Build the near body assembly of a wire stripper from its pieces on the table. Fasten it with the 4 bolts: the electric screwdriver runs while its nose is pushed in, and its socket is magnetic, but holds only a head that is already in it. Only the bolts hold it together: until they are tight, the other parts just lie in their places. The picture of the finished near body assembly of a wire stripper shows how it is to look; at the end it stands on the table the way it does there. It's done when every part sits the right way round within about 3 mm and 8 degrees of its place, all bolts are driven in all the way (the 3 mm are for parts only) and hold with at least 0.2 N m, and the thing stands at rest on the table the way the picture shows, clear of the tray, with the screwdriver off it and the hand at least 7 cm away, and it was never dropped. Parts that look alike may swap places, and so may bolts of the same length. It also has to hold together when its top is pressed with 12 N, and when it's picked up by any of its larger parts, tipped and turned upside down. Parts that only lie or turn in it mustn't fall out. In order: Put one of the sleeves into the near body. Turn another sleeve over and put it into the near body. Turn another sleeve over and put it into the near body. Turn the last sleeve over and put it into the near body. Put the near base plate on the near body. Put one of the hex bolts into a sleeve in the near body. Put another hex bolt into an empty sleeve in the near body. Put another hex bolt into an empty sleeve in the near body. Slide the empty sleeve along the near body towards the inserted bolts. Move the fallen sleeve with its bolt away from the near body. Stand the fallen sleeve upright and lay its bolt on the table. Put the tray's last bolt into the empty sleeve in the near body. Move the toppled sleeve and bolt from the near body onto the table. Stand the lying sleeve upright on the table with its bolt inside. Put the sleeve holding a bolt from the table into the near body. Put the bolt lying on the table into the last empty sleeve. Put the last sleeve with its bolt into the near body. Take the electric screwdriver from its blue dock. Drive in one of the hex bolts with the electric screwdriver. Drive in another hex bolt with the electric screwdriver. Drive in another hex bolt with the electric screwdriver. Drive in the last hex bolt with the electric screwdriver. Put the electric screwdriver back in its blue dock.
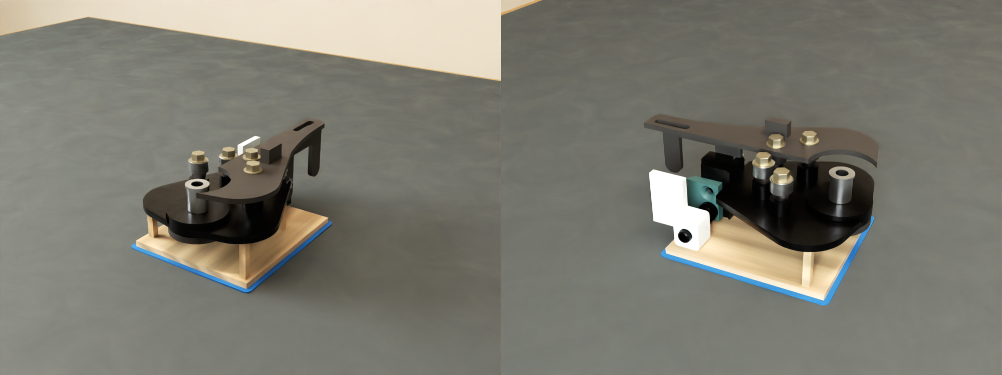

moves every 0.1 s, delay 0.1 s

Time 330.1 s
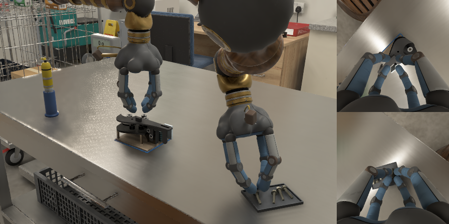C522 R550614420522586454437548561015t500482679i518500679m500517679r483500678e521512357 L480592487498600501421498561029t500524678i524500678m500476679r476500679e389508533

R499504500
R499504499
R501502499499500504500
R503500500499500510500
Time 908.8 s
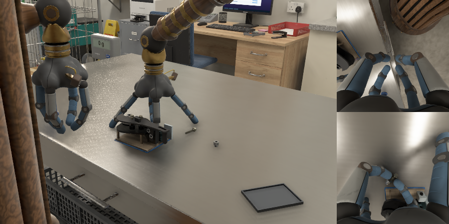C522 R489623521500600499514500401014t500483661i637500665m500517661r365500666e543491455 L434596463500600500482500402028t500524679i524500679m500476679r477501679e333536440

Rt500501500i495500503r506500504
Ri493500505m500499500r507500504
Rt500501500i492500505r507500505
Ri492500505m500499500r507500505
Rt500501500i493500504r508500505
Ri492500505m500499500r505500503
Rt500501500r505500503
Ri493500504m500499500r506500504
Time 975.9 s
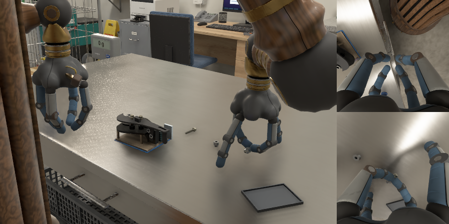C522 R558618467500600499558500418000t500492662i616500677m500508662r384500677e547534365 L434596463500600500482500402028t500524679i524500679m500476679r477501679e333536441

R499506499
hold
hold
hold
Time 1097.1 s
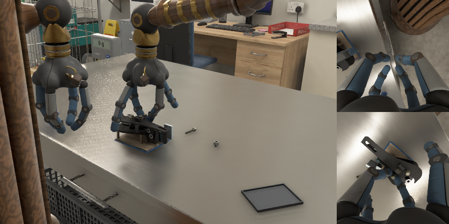C522 R484604496498600501428498569011t500485679i615500677m500515679r373500673e561501430 L434596463500600500482500402028t500524679i524500679m500476679r477501679e333536440

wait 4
R500500499
hold
R499500500
hold
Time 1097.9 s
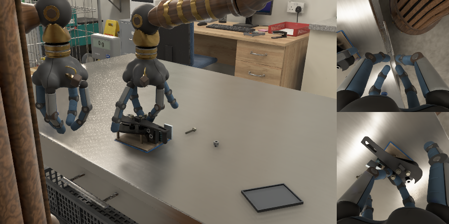C522 R484604496498600501428498569011t500485679i615500677m500515679r373500673e561501430 L434596463500600500482500402028t500524679i524500679m500476679r477501679e333536440

hold
hold
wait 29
R499500498
hold
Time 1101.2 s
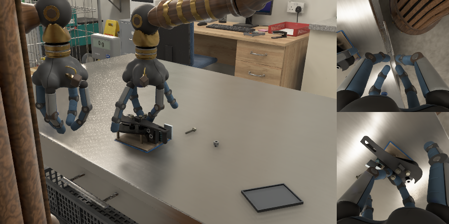C522 R484604496498600501428498569011t500485679i615500677m500515679r373500673e561501430 L434596463500600500482500402028t500524679i524500679m500476679r477501679e333536440

hold
hold
hold
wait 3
R500499499
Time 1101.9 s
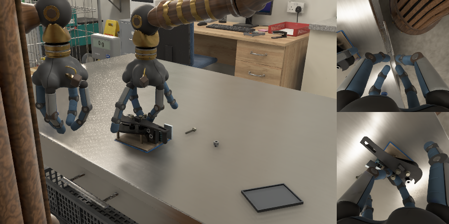C522 R484605496498600501428498569011t500485679i615500677m500515679r373500673e561501430 L434596463500600500482500402028t500524679i524500679m500476679r477501679e333536440

hold
hold
hold
hold
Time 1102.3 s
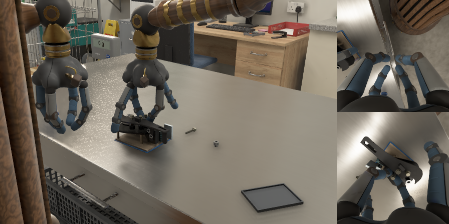C522 R484605496498600501428498569011t500485679i615500677m500515679r373500673e561501430 L434596463500600500482500402028t500524679i524500679m500476679r477501679e333536440

hold
Rt500505498m501493496r498500499
Rt500502499m500497499r499500500
Rt500499500m500501500
Rm500501500
Rt500498500m500502500
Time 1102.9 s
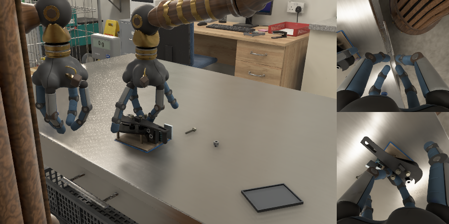C522 R484605496498600501428498569014t500483679i615500677m500517680r373500672e561501430 L434596463500600500482500402028t500524679i524500679m500476679r477501679e333536440

Rt500498499m500502499
Rt500495499i506500497m500505499r496500498
Rt500497500i516500491r489500492
Ri517500491m500503500r490500493
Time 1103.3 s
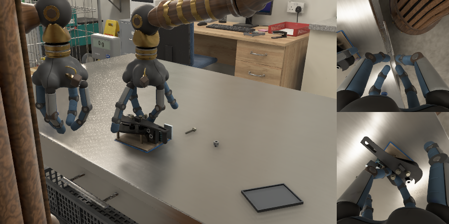C522 R484605496498600501428498569020t500480678i618500676m500519679r372500672e561501430 L434596463500600500482500402028t500524679i524500679m500476679r477501679e333536440

Ri517500490r489500492
Ri514500490r490500492
Ri513500490
Rr494500495
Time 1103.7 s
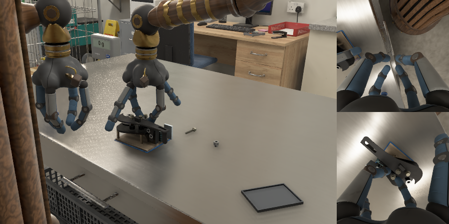C522 R484605496498600501428498569023t500479679i638500664m500521679r359500662e561501430 L434596463500600500482500402028t500524679i524500679m500476679r477501679e333536440

hold
R499498499i502500498r498500498
R500496499
R500493499r498500498
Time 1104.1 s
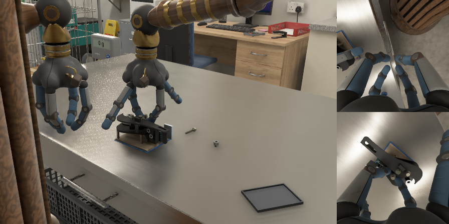C522 R484604496498600501428498569023t500479679i645500658m500521679r356500659e561501430 L434596463500600500482500402028t500524679i524500679m500476679r477501679e333536440

R500491498r497500497
R499489498
R499489499
R500488499t500497500m500502500
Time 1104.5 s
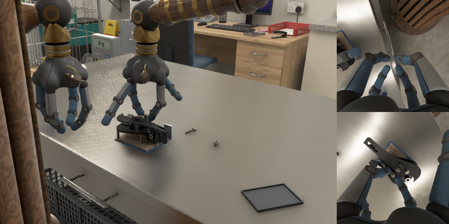C522 R484600495498600501428497569023t500479679i646500657m500521679r357500660e562500430 L434596463500600500482500402028t500524679i524500679m500476679r477501679e333536440

R501483500t500496500m500503500
R500479500e505489504
R499486499
R499495499
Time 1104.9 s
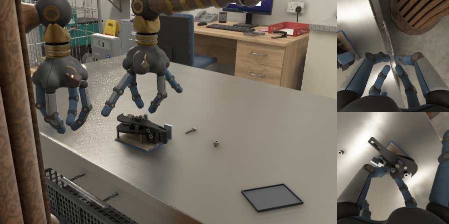C522 R485593495498600502428497569029t500475679i646500657m500524679r357500660e564496430 L434596463500600500482500402028t500524679i524500679m500476679r477501679e333535440

hold
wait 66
Rt500499500m500502500r497500497
Rt500484505i493500505m500517505r503500502
Rt500458508i481500514m500546508r516500511
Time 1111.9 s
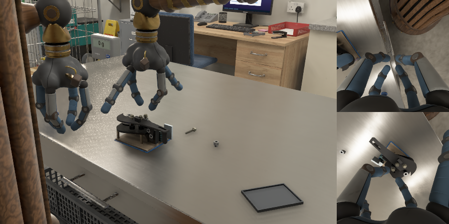C522 R485593495498600501428498569032t500474679i646500658m500525679r357500660e564496431 L434596463500600500482500402028t500524679i524500679m500476679r477501679e333536440

Rt500435504i471500518m500565504r527500515
Rt500437496i471500516m500566496r521500511
Rt500458493m500546492
Rt500477493m500525493r508500502
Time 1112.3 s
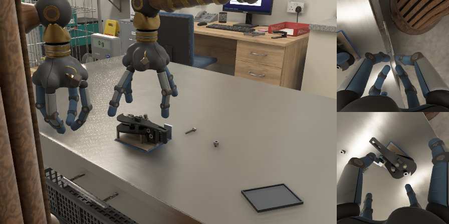C522 R485593495498600501428498569170t500404684i616500676m500594684r384500677e564496431 L434596463500600500482500402028t500524679i524500679m500476679r477501679e333536440

Rt500489497
hold
hold
Rt500502500
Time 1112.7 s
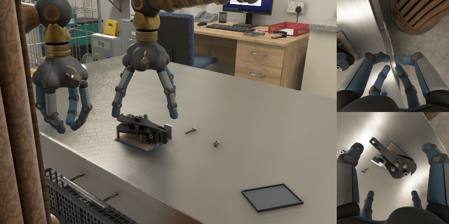C522 R485593495498600501428498569195t500388679i610500679m500609679r390500679e564496431 L434596463500600500482500402028t500524679i524500679m500476679r477501679e333536440

R499498499 L499499499e501505501
hold
Re502505502 Le502510502
R500499500 Le502512503
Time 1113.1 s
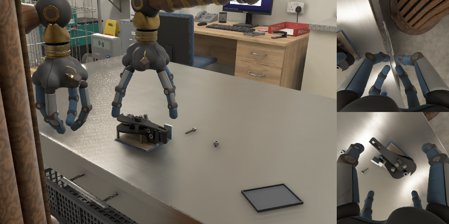C522 R485593495498600501428498569195t500390679i610500679m500610679r390500679e565497431 L434596463500600500482500402028t500524679i524500679m500476679r477501679e333538441

Re503509502 Le503515504
Re503509502 L500498500e503515504
Re503510503 Le504517504
Re503510503 Le505519504
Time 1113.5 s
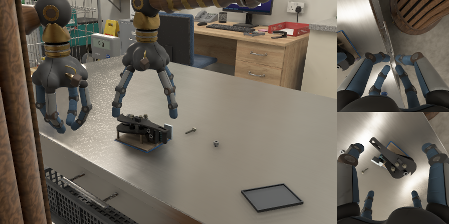C522 R485593495498600501428497569195t500390679i610500679m500610679r390500679e567502431 L434596463500600500482500402028t500524679i524500679m500476679r477501679e334545442

Re503511503 L499499499e505520504
Re503512503 Le505521505
Re503512504 Le506521505
Re503512504 Le507521506
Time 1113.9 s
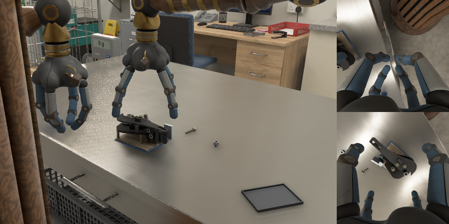C522 R485593495498600502428497569195t500390679i610500679m500610679r390500679e568507432 L434596463500600500482500402028t500524679i524500679m500476679r477501679e336554444

R499499499e503512504 Le507520506
Re502512504 Le506519507
Re502511504 L499500499e504514512
Re502510503 Le501507519
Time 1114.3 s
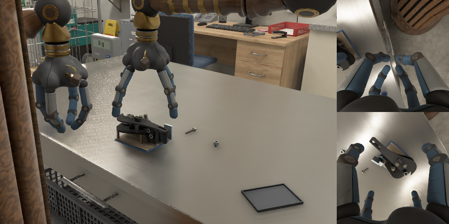C522 R485593495498600501428497569195t500390679i610500679m500610679r390500679e570512433 L434596463500600500482500402028t500524679i524500679m500476679r477501679e338562447

Re501510503 Le500503522
Le499502520
Le500501517
R499500499 Le500501513
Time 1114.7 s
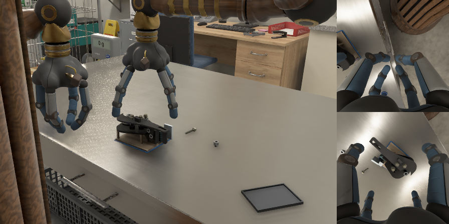C522 R485593496498600501428497569195t500390679i610500679m500610679r390500679e571515434 L434596463500600500482500402028t500524679i524500679m500476679r477501679e338563456

L499501499
Le500500506
hold
hold
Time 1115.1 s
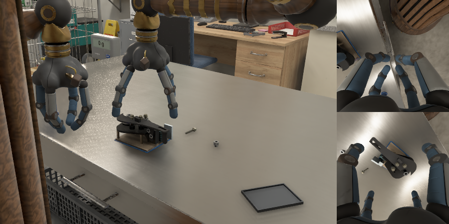C522 R485593495498600501428498569195t500390679i610500679m500610679r390500679e571517434 L434596463500600500482500402028t500524679i524500679m500476679r477501679e337563458

hold
hold
hold
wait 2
R500497500499502500500t500505500i494500500m500495500r506500500
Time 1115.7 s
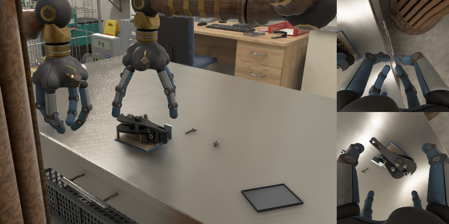C522 R485593495498600501428498569195t500390679i610500679m500610679r390500679e571517434 L434596463500600500482500402028t500524679i524500679m500476679r477501679e337563458

R501492501497505500500
R504491502495507501500t500509500i491500500m500491500r509500500
R509494504494508502500t500510500i489500500m500489500r511500500
R514497505493509502500t500509500i488500500m500489500r512500500
